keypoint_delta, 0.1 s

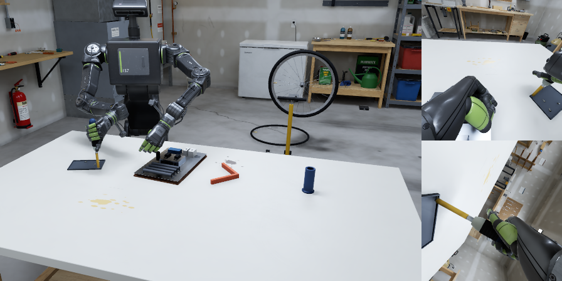R -546 564 1475, -90 26 -36, 38 5 -92, 0, tips 65 96 78, 21 30 71, 5 29 61, -11 28 56, -27 37 70. L -299 618 1491, -62 77 15, 11 -10 99, 0, tips 21 -44 80, 17 -47 124, 6 -44 74, -10 -40 66, -22 -38 60. Base. Camera 1476, 0 36 93, 100 0 0

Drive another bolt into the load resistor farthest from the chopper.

R500498500498500504502501496t499499502i500500497m500502498r500501497l500500497 L500500500500500500500500500t500500500i500500500m500500501r500500500l500500500 B500500500
